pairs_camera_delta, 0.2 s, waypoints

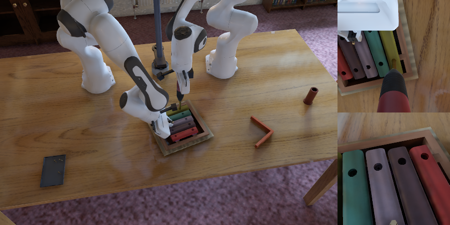R 6 50 1368, 70 36 62, 17 76 -63, 2. L 55 -129 1310, 1 63 77, -16 -76 62, 35. Camera 1137, 0 -64 -77

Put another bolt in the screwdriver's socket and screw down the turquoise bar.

R: position x=+0 y=+1 z=+2 rotation rx=+0.0 ry=+0.0 rz=+0.1 grip=-2 | L: position x=+0 y=-1 z=+0 rotation rx=-0.3 ry=-0.5 rz=+0.3 grip=-10
